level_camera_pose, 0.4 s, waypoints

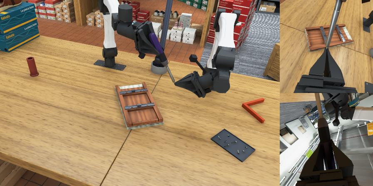R 90 409 848, 78 3 -63, 61 -27 74, 27. L 177 550 834, -81 57 14, 16 -1 99, 1. Camera 725, 2 59 81, 100 -3 0
R522602462578503437561473574027 L544638458419557514516499599001

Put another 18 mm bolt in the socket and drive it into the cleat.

R523603462560510421577464553017 L544638458418556513516500599000
